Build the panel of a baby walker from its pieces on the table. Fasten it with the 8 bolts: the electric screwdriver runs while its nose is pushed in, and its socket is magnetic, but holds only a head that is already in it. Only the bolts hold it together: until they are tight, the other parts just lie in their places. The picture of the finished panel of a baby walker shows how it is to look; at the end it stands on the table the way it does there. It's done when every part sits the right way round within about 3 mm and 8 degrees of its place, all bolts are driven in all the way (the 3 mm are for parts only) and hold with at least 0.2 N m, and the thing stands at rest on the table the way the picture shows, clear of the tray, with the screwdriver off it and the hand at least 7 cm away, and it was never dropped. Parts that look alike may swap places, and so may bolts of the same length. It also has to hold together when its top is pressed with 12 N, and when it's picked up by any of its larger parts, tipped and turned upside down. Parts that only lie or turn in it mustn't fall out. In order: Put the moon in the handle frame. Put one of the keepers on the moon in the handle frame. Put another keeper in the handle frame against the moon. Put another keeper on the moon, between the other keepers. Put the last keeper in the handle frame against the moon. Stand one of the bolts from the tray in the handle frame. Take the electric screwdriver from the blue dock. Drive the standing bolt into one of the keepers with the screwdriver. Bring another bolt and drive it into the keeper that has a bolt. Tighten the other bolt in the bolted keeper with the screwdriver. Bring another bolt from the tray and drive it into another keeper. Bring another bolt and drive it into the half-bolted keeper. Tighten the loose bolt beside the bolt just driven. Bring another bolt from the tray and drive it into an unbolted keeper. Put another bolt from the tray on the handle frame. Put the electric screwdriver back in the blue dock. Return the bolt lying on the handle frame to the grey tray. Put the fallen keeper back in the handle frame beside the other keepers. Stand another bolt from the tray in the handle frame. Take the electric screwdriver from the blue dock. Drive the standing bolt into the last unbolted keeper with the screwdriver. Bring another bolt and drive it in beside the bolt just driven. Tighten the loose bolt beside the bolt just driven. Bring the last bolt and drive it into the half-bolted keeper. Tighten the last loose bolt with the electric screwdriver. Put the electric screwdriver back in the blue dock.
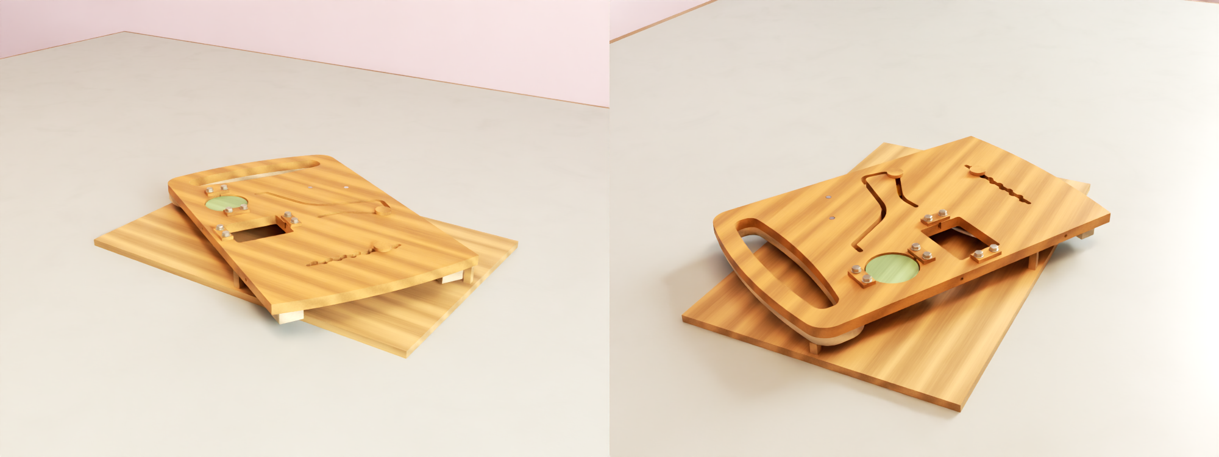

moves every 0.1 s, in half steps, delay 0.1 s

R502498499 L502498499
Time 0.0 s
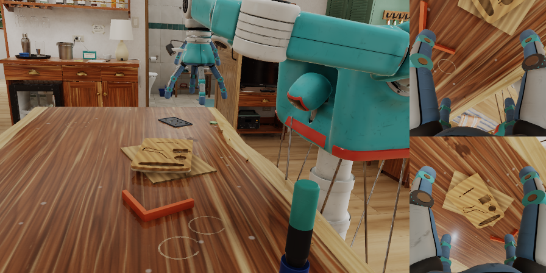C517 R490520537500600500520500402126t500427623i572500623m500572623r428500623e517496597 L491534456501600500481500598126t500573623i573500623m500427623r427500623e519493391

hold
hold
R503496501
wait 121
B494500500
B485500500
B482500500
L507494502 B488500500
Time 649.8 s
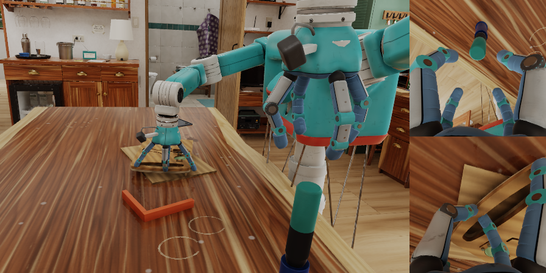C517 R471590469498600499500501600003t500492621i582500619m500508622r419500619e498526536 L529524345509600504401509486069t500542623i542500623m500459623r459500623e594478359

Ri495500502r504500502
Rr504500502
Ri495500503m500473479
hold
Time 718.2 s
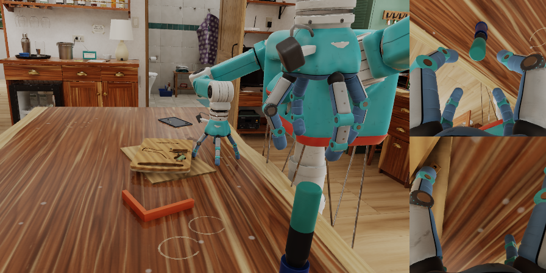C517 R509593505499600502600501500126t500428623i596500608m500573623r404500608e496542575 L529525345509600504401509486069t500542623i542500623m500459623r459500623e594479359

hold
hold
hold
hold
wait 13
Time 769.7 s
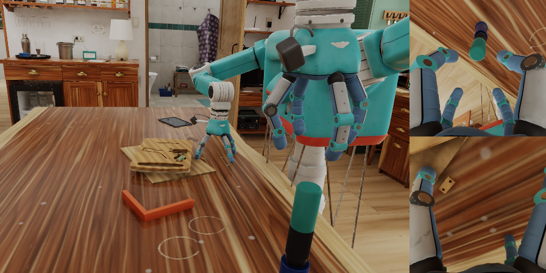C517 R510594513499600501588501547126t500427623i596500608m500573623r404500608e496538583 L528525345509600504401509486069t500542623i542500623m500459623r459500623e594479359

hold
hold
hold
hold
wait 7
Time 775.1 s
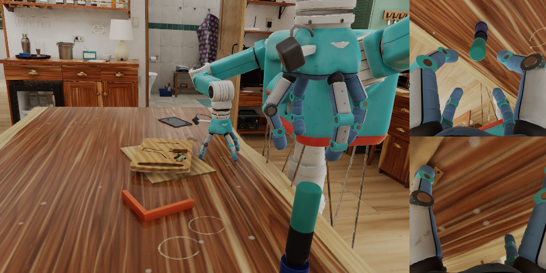C517 R513594515504600504588494547126t500426623i596500608m500573623r404500608e496538583 L528525345509600504401509486069t500542623i542500623m500459623r459500623e594479359

R505498503t500503501
R507500502
R507500502
R508498504t500504501
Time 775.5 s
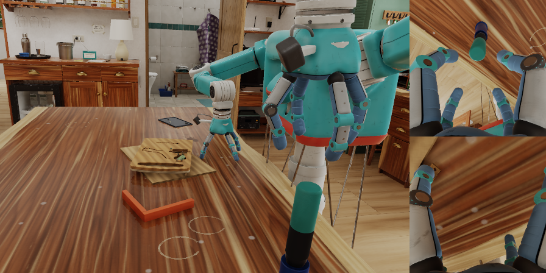C517 R514594515504600504588494547126t500426622i596500608m500573623r404500608e496538583 L529525345509600504401509486069t500542623i542500623m500459623r459500623e594479359

R500498500
hold
Rt500504502
hold
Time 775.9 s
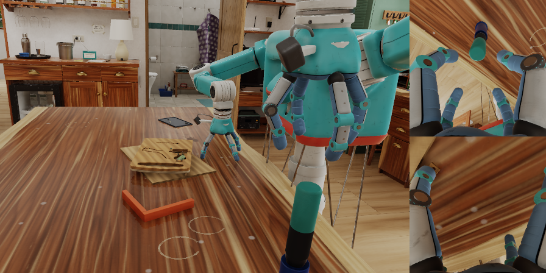C517 R514594515504600504588494547126t500427623i596500608m500573623r404500608e496538583 L529525345509600504401509486069t500542623i542500623m500459623r459500623e594479359

hold
hold
hold
hold
hold
hold
hold
hold
hold
hold
Rt500502501
hold
hold
hold
hold
hold
hold
hold
hold
hold
hold
hold
hold
hold
Rt500502500
hold
hold
Rt500502501
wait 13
R500496500
R500492500
R496486501
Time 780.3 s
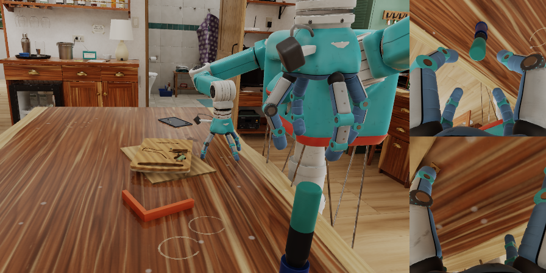C517 R514593515504600504588494547126t500428623i596500608m500573623r404500608e496538583 L529525345509600504401509486069t500542623i542500623m500459623r459500623e594479359

R492480503t500502501
R487480504t500499500
R481484506
R479488507t500498499
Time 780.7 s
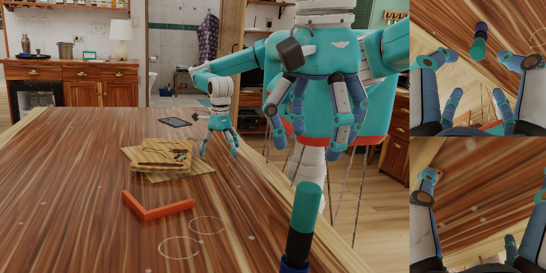C517 R512590516505600505588494547126t500429624i596500608m500573623r404500608e495536584 L529525345509600504401509486069t500542623i542500623m500459623r459500623e594479359

R480494504
R486496502
R492496501
hold
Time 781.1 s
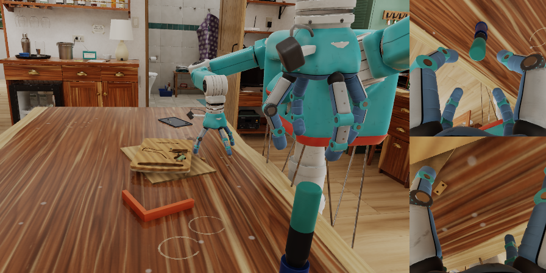C517 R508589517505600505588493547126t500427623i596500608m500573623r404500608e495534586 L528525345509600504401509486069t500542623i542500623m500459623r459500623e594479359

R500498500
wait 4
R500496500
hold
R497496499
R495496497
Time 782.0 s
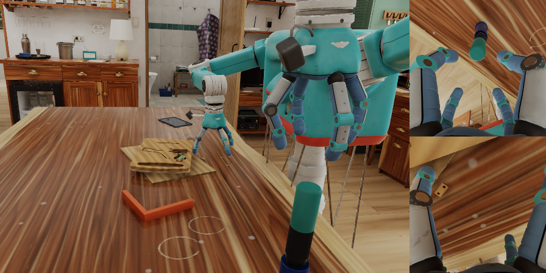C517 R507590517505600505588493547126t500427623i596500608m500573623r404500608e495534586 L529525345509600504401509486069t500542623i542500623m500459623r459500623e594479359

R493496498
R493496498
R491496499
R491498497
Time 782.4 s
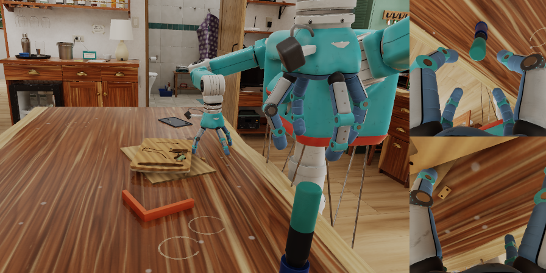C517 R506589516505600505588493547126t500430624i596500608m500573623r404500608e495534586 L529525345509600504401509486069t500542623i542500623m500459623r459500623e594479359

R489498497t500496499 L500498500
R487498500
R487498500t500493498
R487498500t500492497
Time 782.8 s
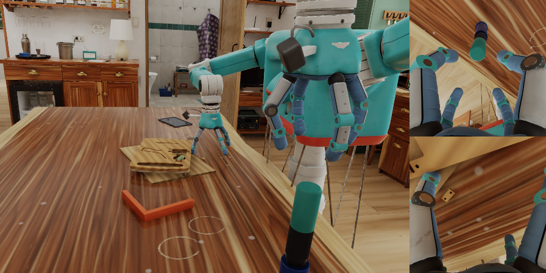C517 R504589516505600504588493548126t500432625i596500608m500573623r404500608e494533585 L529525344509600504401509486069t500542623i542500623m500459623r459500623e594479359

R487498498
R487498498t500494497
R487498500
R487498500
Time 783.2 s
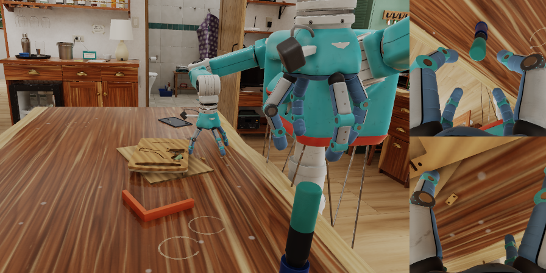C517 R502589515505600504588493548126t500431625i596500608m500573623r404500608e494533585 L529525345509600504401509486069t500542623i542500623m500459623r459500623e594479359

R487498500
R487496498
R485498499t500492497
R487498500
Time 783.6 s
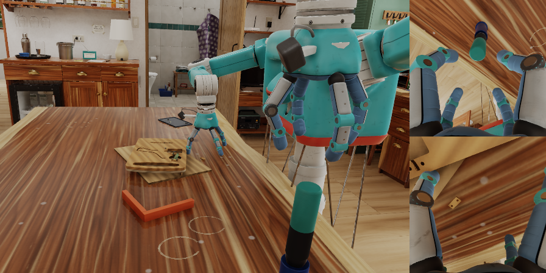C517 R500590515505600504588493548126t500431624i596500608m500573623r404500608e494533584 L529525345509600504401509486069t500542623i542500623m500459623r459500623e594479359

R491498503
Rt500495498
Rt500497499
hold
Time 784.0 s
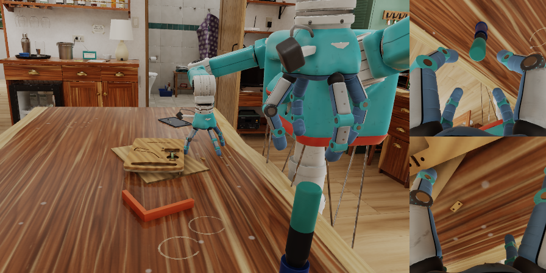C517 R499590515505600505588493548126t500428623i596500608m500573623r404500608e494533585 L529525345509600504401509486069t500542623i542500623m500459623r459500623e594479359

hold
hold
hold
hold
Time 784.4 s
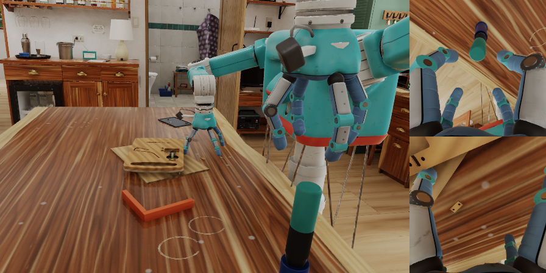C517 R499590515505600505588493547126t500428623i596500608m500573623r404500608e494533585 L529525345509600504401509486069t500542623i542500623m500459623r459500623e594479359

hold
hold
hold
R500496500
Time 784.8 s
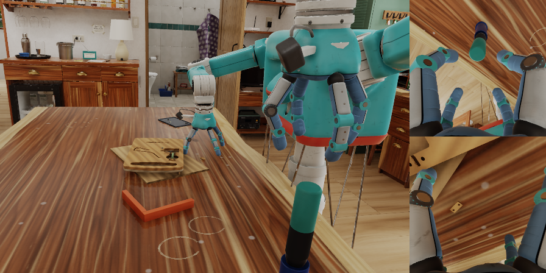C517 R499590515505600505588493547126t500428623i596500608m500573623r404500608e494533585 L528525345509600504401509486069t500542623i542500623m500459623r459500623e594479359

hold
Rt500497499
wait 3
Rt500496498
hold
hold
Rt500497499
hold
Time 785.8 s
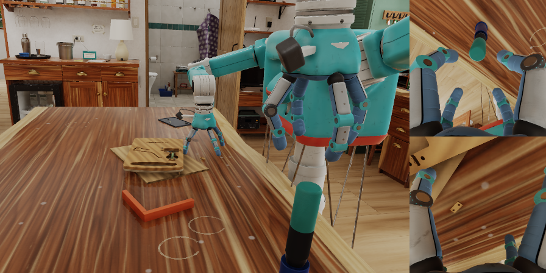C517 R499590515505600505588493547126t500428623i596500608m500573623r404500608e494533585 L528525345509600504401509486069t500542623i542500623m500459623r459500623e594479359

Rt500497499
hold
hold
hold
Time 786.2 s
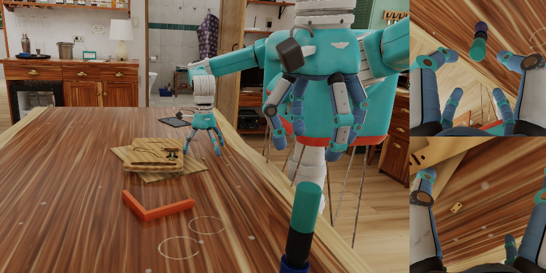C517 R499590515505600505588493547126t500427623i596500608m500573623r404500608e494533585 L528525345509600504401509486069t500542623i542500623m500459623r459500623e594479359

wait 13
R506494500
R515492499t500499499m500499500
R518480498t500503501m500495502
R516464499t500509503i497500503m500490503r503500503
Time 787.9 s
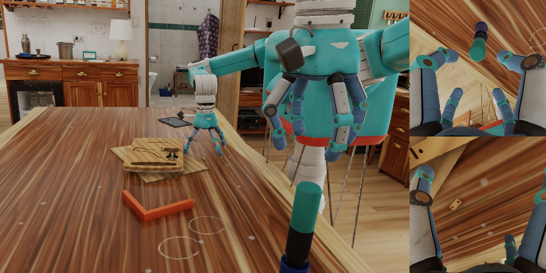C517 R501589515505600505588493547126t500426622i596500608m500572623r404500608e494533585 L528525345509600504401509486069t500542623i542500623m500459623r459500623e594479359

R508464493499500503500t500511503i495500504m500486504r505500504
R500478487t500510503i495500504m500486503r505500504
R497490484499500503500t500505501i495500504m500492501r505500504
R495492485t500504500i495500504m500493500r505500504
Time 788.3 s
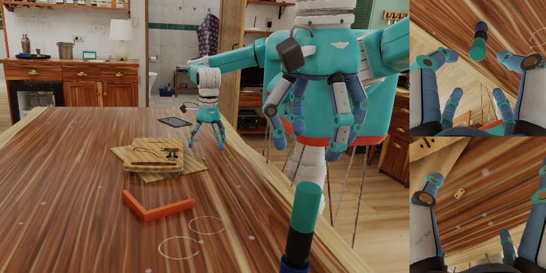C517 R502583513504600504588495547107t500438626i591500612m500558627r408500612e493530583 L528525345509600504401509486069t500542623i542500623m500459623r459500623e594479359

R495492485499500503500i495500504m500498500r505500504
R497494484497500505500t500505499i494500504m500495499r506500504
R497494484i495500503m500497499r506500504
R495494485499500503500t500506499m500494498r505500503
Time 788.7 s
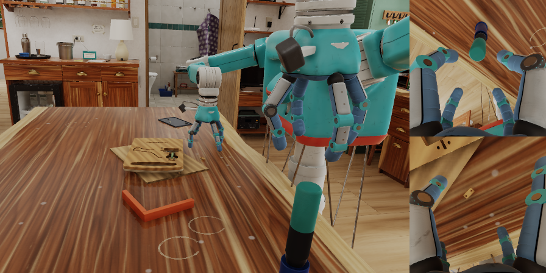C517 R500583509501600503588498547096t500443626i585500617m500552627r414500617e492530580 L528525345509600504401509486069t500542623i542500623m500459623r459500623e594479359

R495494485499500503500t500505499i496500502m500496498r504500503
R498494488499500503500t500507499i496500502m500493498r503500502
R497492492499500503500t500508498i496500502m500493498r502500501
R498494494t500510498i496500502m500490498r499500499
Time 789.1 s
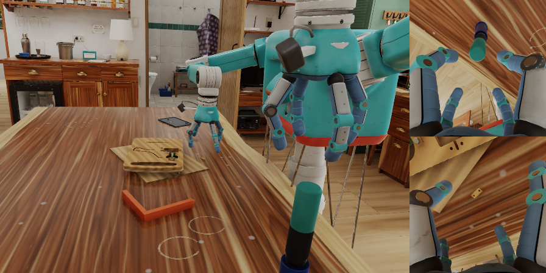C517 R499582506499600502588500547082t500450624i581500619m500545624r419500620e492529577 L528525345509600504401509486069t500542623i542500623m500459623r459500623e594479359

Rt500511498i496500502m500488497r499500499
Rt500512498m500487497r501500500
Rt500510498i497500501m500489497
Rt500507498r503500502
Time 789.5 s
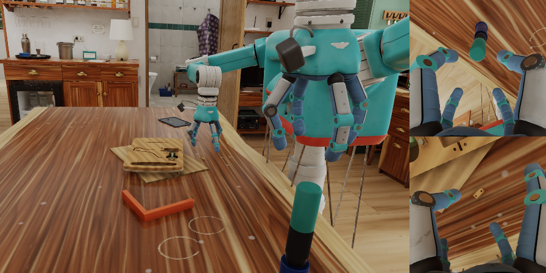C517 R499582506499600502588500547054t500464622i577500621m500532621r420500620e492529577 L528525345509600504401509486069t500542623i542500623m500459623r459500623e594479359

Rm500497498r504500502
Rt500502498r503500501
Rm500499498r501500500
Rt500501498r501500500
Rt500501498m500499498
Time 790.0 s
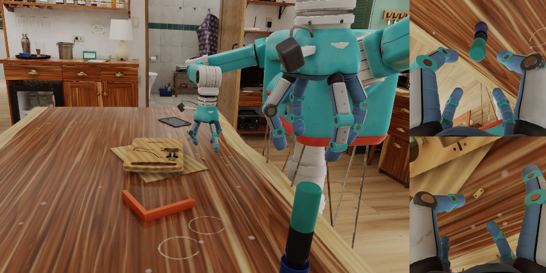C517 R499582506499600502588500547042t500470618i575500622m500526617r424500621e492529577 L528525345509600504401509486069t500542623i542500623m500459623r459500623e594479359

Rt500501498m500499498r502500501
hold
Rt500501498m500499498
Rt500506496m500491490
Rt500509491
Rm500494493
Rt500503496m500499499
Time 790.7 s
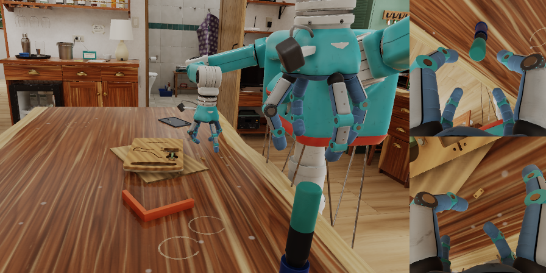C517 R499582506499600502588500547029t500476612i575500622m500519609r425500622e492529577 L528525345509600504401509486069t500542623i542500623m500459623r459500623e594479359

Rt500501502i517500490m500503504r484500490
hold
Ri514500491m500502503r486500491
Ri509500493r491500494
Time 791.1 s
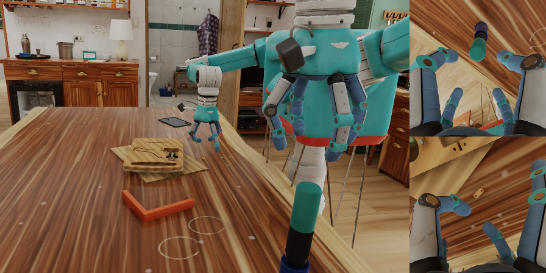C517 R499582506499600502588500547026t500480611i589500614m500520610r413500615e492529577 L528525345509600504401509486069t500542623i542500623m500459623r459500623e594479359

Ri506500495
Rr496500497
Rr497500498
hold
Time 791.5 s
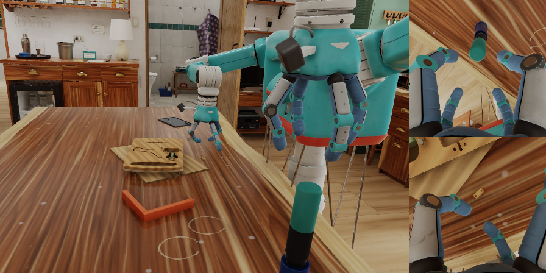C517 R499582506499600502588500547027t500480611i596500609m500520611r404500609e492529577 L528525345509600504401509486069t500542623i542500623m500459623r459500623e594479359

hold
hold
Rr499500499
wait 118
Rt500501500m500499500r499500499
R502504499m500498499
R502516499t500503498i498500502m500494497r501500501
R502528499i496500503r503500503
R500536500t500503499i495500504r505500504
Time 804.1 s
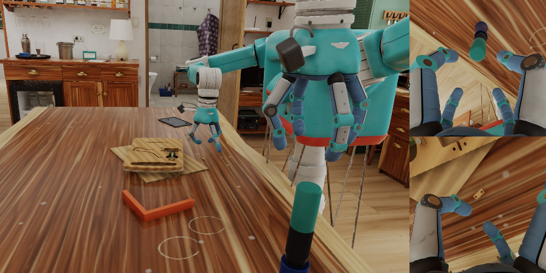C517 R499585506499600502588500547021t500482610i595500609m500517610r406500610e492531577 L528525345509600504401509486069t500542623i542500623m500459623r459500623e594479359

R499532498i495500504r505500504
R502520499t500502500i495500504m500498500r504500503
R502508499t500502500i495500504r504500503
Ri494500504m500498500r504500503
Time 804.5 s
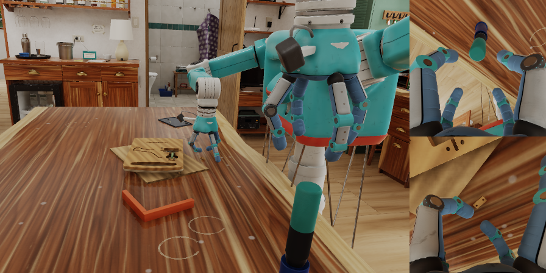C517 R499591506499600502588500547016t500484609i590500613m500514608r410500614e493534577 L528525345509600504401509486069t500542623i542500623m500459623r459500623e594479359

R500498500t500502500i494500504m500498500
Ri494500503m500498500
Rt500499502i510500492m500503503r491500493
Ri513500491
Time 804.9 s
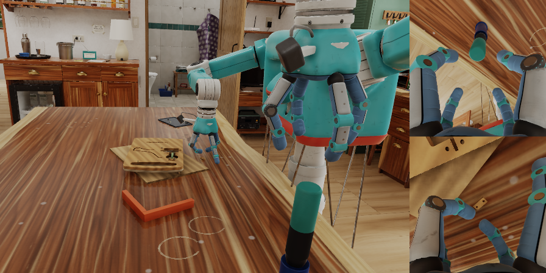C517 R499592505499600502588500547012t500486609i582500618m500512609r414500617e493534577 L528525345509600504401509486069t500542623i542500623m500459623r459500623e594479359

hold
hold
Rr498500498
hold
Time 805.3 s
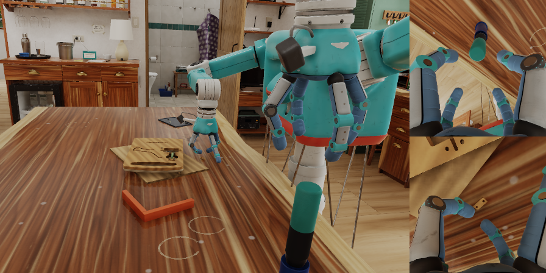C517 R499592505499600502588500547017t500485611i596500609m500515611r405500610e493534577 L528525345509600504401509486069t500542623i542500623m500459623r459500623e594479359

hold
Rr498500498
Rr497500497
hold
hold
Rr498500498
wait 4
R501500502r498500498
R499506504500502500500
R496514506
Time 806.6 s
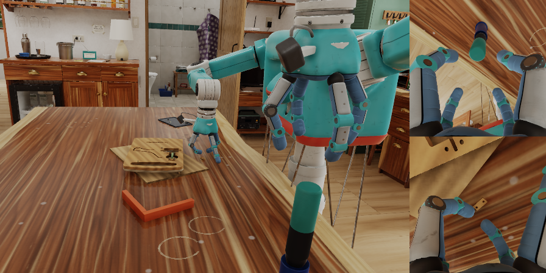C517 R499592506499600502588500547017t500485611i596500609m500515611r407500611e493534577 L528525345509600504401509486069t500542623i542500623m500459623r459500623e594479359

R496520506500504500500r498500498
R497518505
R501512504
R503504501r498500498
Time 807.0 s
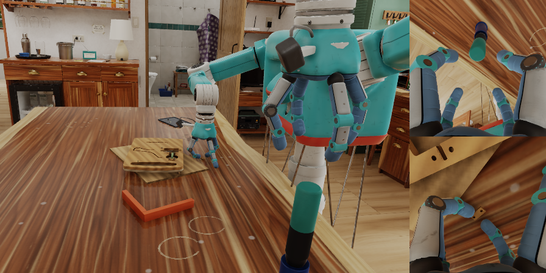C517 R498596507499600502589500545017t500485611i596500609m500515611r408500612e494536578 L528525345509600504401509486069t500542623i542500623m500459623r459500623e594479359

hold
Rr498500498
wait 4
R500498500
R500500500t500504500m500496500r494500495
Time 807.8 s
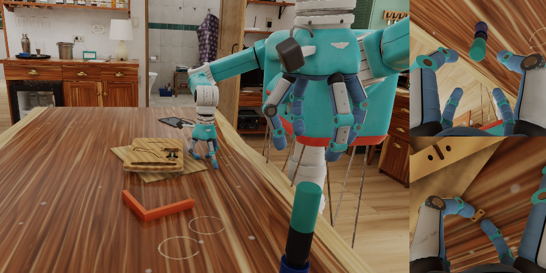C517 R498597507499600502589500545017t500485611i596500609m500515611r410500614e494537578 L528525345509600504401509486069t500542623i542500623m500459623r459500623e594479359

Rt500505500m500495500
R502498499t500505500m500495500
Rt500505500m500495500
Rt500505500m500495500
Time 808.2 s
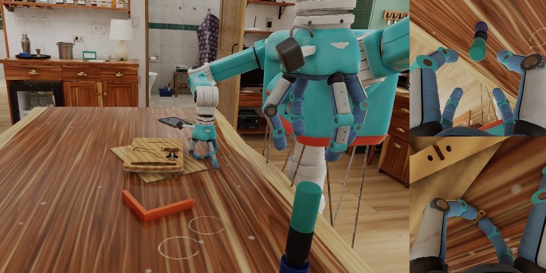C517 R498598507499600502589500545007t500490611i596500609m500511612r405500609e495537578 L528525345509600504401509486069t500542623i542500623m500459623r459500623e594479359

Rt500501500
Rt500502498m500496497r501500500
Rt500502497i497500502m500496496r502500502
Ri496500503r504500503
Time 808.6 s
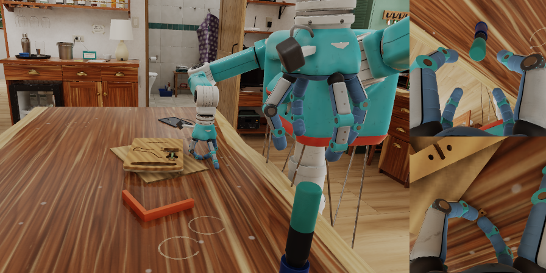C517 R498597507499600502589500545004t500491612i596500609m500509612r405500610e495537578 L529525345509600504401509486069t500542623i542500623m500459623r459500623e594479359

Ri496500503r505500504
Ri495500504
Rt500502499r505500504
Ri495500503r504500503
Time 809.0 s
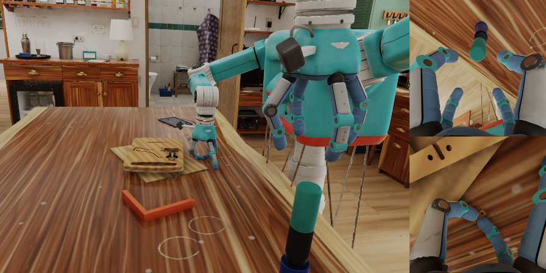C517 R498598507499600502589500545005t500491611i590500613m500509611r409500613e495537578 L528525345509600504401509486069t500542623i542500623m500459623r459500623e594479359

Ri497500502
Rm500497498r502500501
Rr502500501
Rr503500502
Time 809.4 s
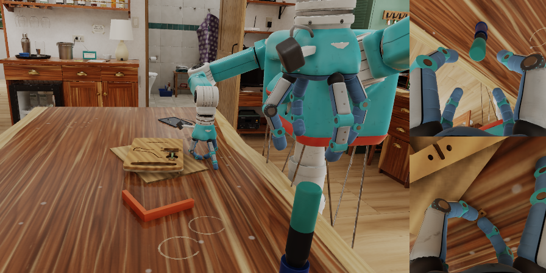C517 R498597507499600501589500545005t500491611i587500616m500509611r411500614e495537578 L528525345509600504401509486069t500542623i542500623m500459623r459500623e594479359

hold
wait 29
R501496502
R501480502
R496460501
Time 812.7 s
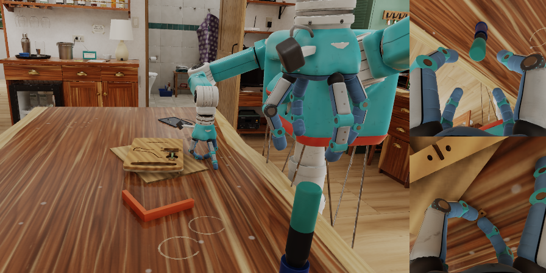C517 R498597507499600502589500545005t500491611i587500616m500509611r412500615e495537578 L528525345509600504401509486069t500542623i542500623m500459623r459500623e594479359

R487438500501506502500t500502498
R475424500500514500500
R453434499500530500500
R437462500500546500500
